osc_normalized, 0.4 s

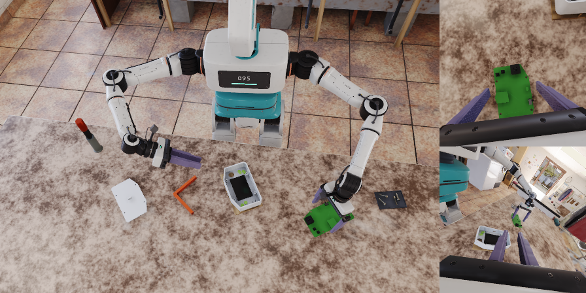R 464 -155 1048, 0 91 -42, 90 18 39, 27. L 538 355 807, 9 -17 -98, -87 -50 1, 128. Base. Camera 1091 85 2176, -53 -12 -84, -11 99 -7

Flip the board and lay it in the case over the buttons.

[0.000, 0.000, 0.000, 0.000, 0.000, 0.000, 0.57, 0.002, 0.005, -0.103, 0.000, 0.000, 0.000, -1.00, 0.000, 0.000, 0.000]
